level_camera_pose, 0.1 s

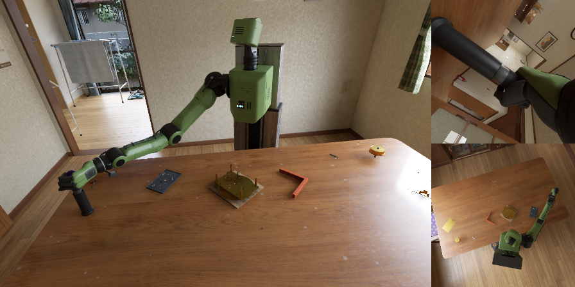R -624 519 649, -99 0 -16, 16 0 -99, 0, tips 35 62 104, 20 36 72, 6 36 72, -9 32 66. Base. Camera 1440, -3 51 86, 100 6 0
R344630412401500484516500401000t500500500i500500500m500500500r500500500 B500500500

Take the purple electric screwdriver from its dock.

R345630412401500484516500401000t499503499i501510484m500507484r499511485
